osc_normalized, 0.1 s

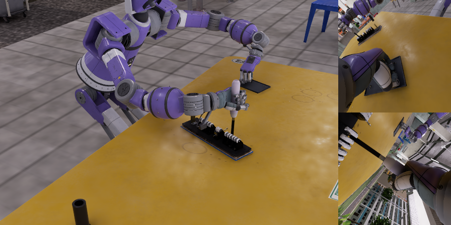R 755 -215 184, 94 34 -5, -34 94 -6, 0, tips 35 65 102, 20 40 65, 5 39 65, -10 38 58. L 511 303 -2, 0 0 -100, 6 100 0, 3, tips 18 -34 106, 18 -60 107, 6 -44 74, -10 -40 66. Base. Camera 1275 -1522 905, -49 73 -48, 84 54 -3

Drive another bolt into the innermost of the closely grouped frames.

[0.000, 0.000, 0.000, 0.000, 0.000, 0.000, 1.00, 0.000, 0.000, 0.000, 0.000, 0.000, 0.000, 0.000, 0.000, 0.000, 0.000, 0.000, 0.000, -0.003, 0.000, -0.001, 0.000, 0.000, 0.000, 0.99, 0.000, -0.007, -0.003, 0.000, 0.007, -0.006, 0.001, -0.004, -0.010, 0.000, 0.000, -0.010, 0.000, 0.000, 0.000]
